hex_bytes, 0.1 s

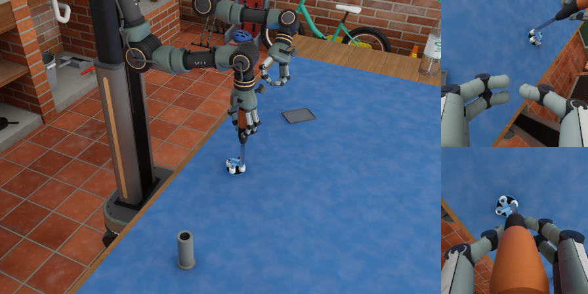R 75 756 1064, 1 100 -2, 65 -3 -76, 21, tips 0 -19 145, 12 20 146, -12 17 146. L 186 752 1335, -28 74 -62, -80 -53 -27, 11, tips 0 15 129, 12 -14 131, -12 -13 131. Base. Camera 924, 1 61 79, 100 -1 0

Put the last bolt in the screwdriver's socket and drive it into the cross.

800800806800800800F2E800765841800886839800860826800800800800800800E93800800800800800800800800800800800800
